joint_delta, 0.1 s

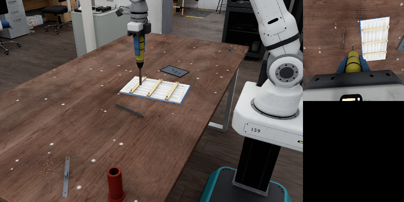R joints 86 24 95 0 62 0, 100 -538 254, 0 0 -100, -100 -7 0, 34. Torso joints 463. Base. Camera 968 -45 603, -77 -39 -51, -45 89 0

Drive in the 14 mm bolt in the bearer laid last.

R551532475500492504467 B500500500
